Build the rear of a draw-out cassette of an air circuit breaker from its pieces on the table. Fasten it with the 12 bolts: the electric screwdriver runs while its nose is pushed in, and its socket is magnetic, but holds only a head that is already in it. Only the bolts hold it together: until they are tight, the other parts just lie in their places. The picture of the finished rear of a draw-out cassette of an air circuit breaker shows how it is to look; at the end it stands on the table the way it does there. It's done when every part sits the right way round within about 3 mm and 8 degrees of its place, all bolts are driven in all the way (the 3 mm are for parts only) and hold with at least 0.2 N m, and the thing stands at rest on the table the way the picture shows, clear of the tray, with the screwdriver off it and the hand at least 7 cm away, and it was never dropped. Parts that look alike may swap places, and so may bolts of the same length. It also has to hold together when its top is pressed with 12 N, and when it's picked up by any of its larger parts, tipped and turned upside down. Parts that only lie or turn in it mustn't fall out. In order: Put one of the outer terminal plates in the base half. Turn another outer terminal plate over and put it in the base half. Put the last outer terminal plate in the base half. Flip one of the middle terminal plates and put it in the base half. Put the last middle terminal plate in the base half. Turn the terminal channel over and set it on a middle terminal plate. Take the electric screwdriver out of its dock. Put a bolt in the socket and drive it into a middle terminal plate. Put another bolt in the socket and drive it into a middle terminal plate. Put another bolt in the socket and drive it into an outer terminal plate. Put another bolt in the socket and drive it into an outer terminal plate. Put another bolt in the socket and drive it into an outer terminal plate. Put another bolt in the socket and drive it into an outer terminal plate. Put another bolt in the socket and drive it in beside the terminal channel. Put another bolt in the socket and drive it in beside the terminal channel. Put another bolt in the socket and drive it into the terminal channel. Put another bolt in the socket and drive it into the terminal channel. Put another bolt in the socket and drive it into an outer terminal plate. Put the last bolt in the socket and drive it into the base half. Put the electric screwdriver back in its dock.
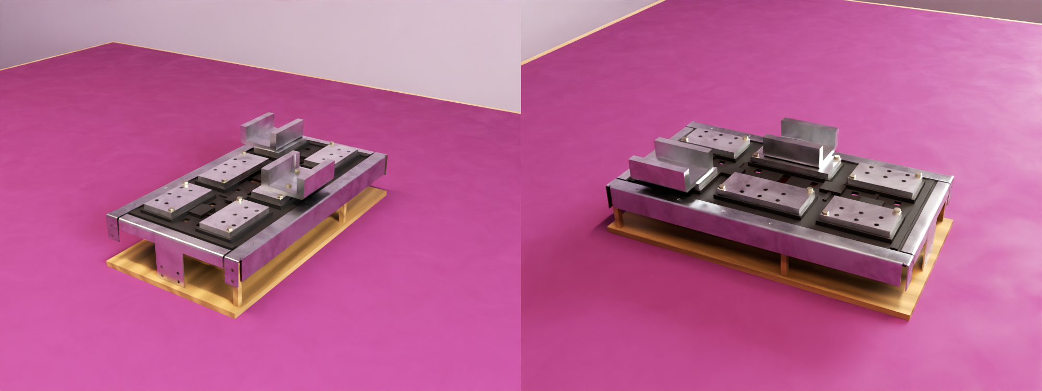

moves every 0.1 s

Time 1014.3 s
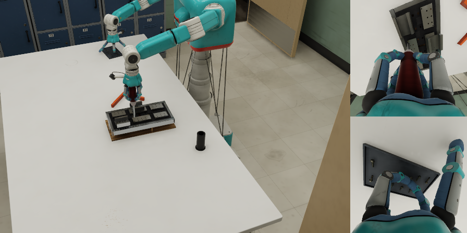C538 R403804819500600500514500401000t500495611i590500613m500504611r407500612e448742875 L453754619498600501428498569026t500521622i520500622m500481622r481500622e519684646

Lt502470480i460508466m511529481r528511482
Lt502470480i460508466m511529481r528511482
Lt502470480i460508466m511529481r528511482
Lt502470480i460508466m511529481r528511482
Lt502470480i460508466m511529481r528511482
Lt502470480i460508466m511529481r528511482
Lt502470480i460508466m511529481r528511482
Lt502470480i460508467m511529481r528511482
Lt502470480i460508467m511529481r528511482
Lt502470480i460508466m511529481r528511482
Lt502470480i460508466m511529481r528511482
Lt502470480i460508467m511529481r528511482
Lt502470480i460508467m511529481r528511482
Lt502470480i460508467m511529481r528511482
Lt502470480i460508467m511529481r528511482
Lt502470480i460508467m511529481r528511482
Lt502470480i460508467m511529481r528511482
Lt502470480i460508467m511529481r528511482
Lt502470480i460508467m511529481r528511482
Lt502470480i460508467m511529481r528511482
Lt502470480i460508467m511529481r528511482
Lt502470480i460508467m511529481r528511482
Lt502470480i460508467m511529481r528511482
Lt502470480i460508467m511529481r528511482
Lt502470480i460508467m511529481r528511482
Lt502470480i460508467m511529481r528511482
Lt502470480i460508467m511529481r528511482
Lt502470480i460508467m511529481r528511482
Lt502470480i460508467m511529481r528511482
Lt502470480i460508467m511529481r528511482
Lt502470480i460508467m511529481r528511482
Lt502470480i460508467m511529481r528511482
Lt502470480i460508467m511529481r528511482
Lt502470480i460508467m511529481r528511482
Lt502470480i460508467m511529481r528511482
Lt502470480i460508467m511529481r528511482
Lt502470480i460508467m511529481r528511482
Lt502470480i460508467m511529481r528511482
Lt502470480i460508467m511529481r528511482
Lt502470480i460508467m511529481r528511482
Lt502470480i460508467m511529481r528511482
Lt502470480i460508467m511529481r528511482
Lt502470480i460508467m511529481r528511482
Lt502470480i460508467m511529481r528511482
Lt502470480i460508467m511529481r528511482
Lt502470480i460508467m511529481r528511482
Lt502470480i460508467m511529481r528511482
Lt502470480i460508467m511529481r528511482
Lt502470480i460508467m511529481r528511482
Lt502470480i460508467m511529481r528511482
Lt502470480i460508467m511529481r528511482
Lt502470480i460508467m511529481r528511482
Lt502470480i460508467m511529481r528511482
Lt502470480i460508467m511529481r528511482
Lt502470480i460508467m511529481r528511482
Lt502470480i460508467m511529481r528511482
Lt502470480i460508467m511529481r528511482
Lt502470480i460508467m511529481r528511482
Lt502470480i460508467m511529481r528511482
Lt502470480i460508467m511529481r528511482
Lt502470480i460508467m511529481r528511482
Lt502470480i460508467m511529481r528511482
Lt502470480i460508467m511529481r528511482
R501498501 Lt502470480i460508467m511529481r528511482
R501495501m500495496 Lt502470480i460508467m511529481r528511482
R501492500 Lt502470480i460508467m511529481r528511482
R501491500i499500501r501500501 Lt502470480i460508467m511529481r528511482
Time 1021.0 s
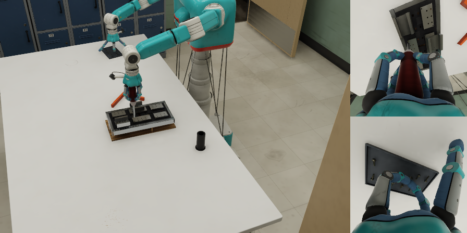C538 R403802819500600500514500401000t500495611i590500613m500504611r407500612e448741875 L453754619498600501428498569026t500521622i520500622m500481622r481500622e519684646

R501492500i498500501 Lt502470480i460508467m511529481r528511482
R501494500r502500502 Lt502470480i460508467m511529481r528511482
Ri498500501r502500502 Lt502470480i460508467m511529481r528511482
Ri496500503r503500502 Lt502470480i460508467m511529481r528511482
Ri495500503r503500502 Lt502470480i460508467m511529481r528511482
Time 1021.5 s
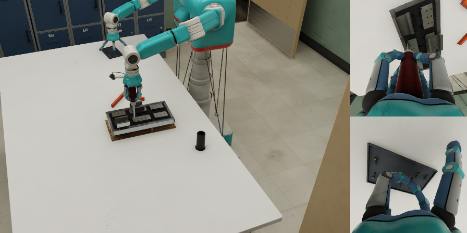C538 R403801819500600500514500401000t500495611i587500616m500504611r411500615e448741875 L453755619498600501428498569026t500521622i520500622m500481622r481500622e519684646

Ri494500504 Lt502470480i460508467m511529481r528511482
Ri496500502 Lt502470480i460508467m511529481r528511482
Rt500503498m500495497 Lt502470480i460508467m511529481r528511482
Rm500496497 Lt502470480i460508467m511529481r528511482
Lt502470480i460508467m511529481r528511482
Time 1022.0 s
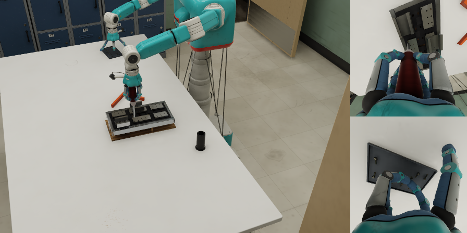C538 R403801819500600500514500401000t500495611i582500618m500504611r415500618e448741875 L453754619498600501428498569026t500521622i520500622m500481622r481500622e519684646

Ri501500500 Lt502470480i460508467m511529481r528511482
Lt502470480i460508467m511529481r528511482
R501498500r496500497 L501496500t502470480i460508467m511529481r528511482
R502497499499498500500 L500492500t502470480i460508467m511529481r528511482
R503495497498494501500i501500499 L500488502t502470480i460508467m511529481r528511482
R505493496498490501500 L500484506501501500500t502470480i460508467m511529481r528511482
R506491494497487501500 L501482512503502501500t502470480i460508467m511529481r528511482
